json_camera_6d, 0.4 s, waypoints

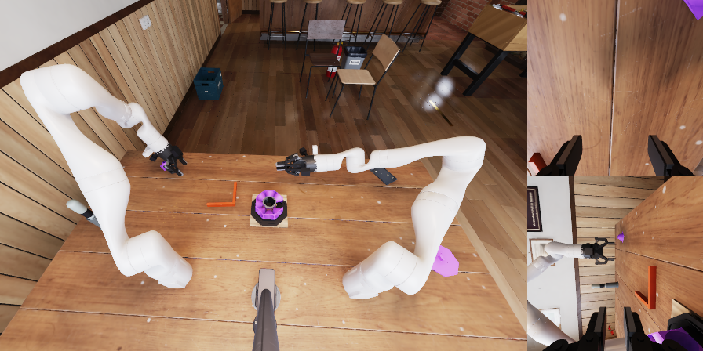R 82 -42 868, -98 7 17, 18 62 77, 18. L -407 -41 961, 32 60 73, 0 -77 64, 66. Camera 819, 0 -62 -79
{"right": {"position": [0.082, -0.042, 0.868], "rotation": [0.053, -0.784, 0.619, 0.178, 0.617, 0.766], "gripper": 0.018}, "left": {"position": [-0.407, -0.041, 0.961], "rotation": [-0.948, 0.202, 0.245, 0.000, -0.772, 0.635], "gripper": 0.066}}

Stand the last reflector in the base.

{"right": {"position": [0.082, -0.042, 0.868], "rotation": [0.053, -0.784, 0.619, 0.177, 0.617, 0.767], "gripper": 0.018}, "left": {"position": [-0.487, -0.079, 0.991], "rotation": [-0.923, -0.228, 0.311, 0.370, -0.750, 0.548], "gripper": 0.066}}
